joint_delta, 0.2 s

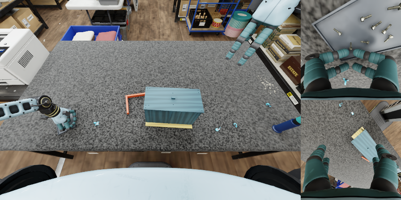R joints 113 59 -86 97 -74 112 86, 453 -292 1209, 0 0 -100, -70 71 0, 112, tips 19 -66 131, 19 66 131, -19 66 131, -19 -66 131. L joints 76 71 -124 79 -71 46 5, 379 455 763, -4 -16 -99, 99 13 -7, 7, tips 19 12 109, 19 -11 109, -19 -11 109, -19 11 109. Torso joints 753. Base. Head 0 58. Camera 122 1 1438, 53 0 -85, 0 -100 0

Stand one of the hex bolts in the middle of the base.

Rt500500500i500500500 L500500500500500500500493t500496500i500504500m500504500r500496500
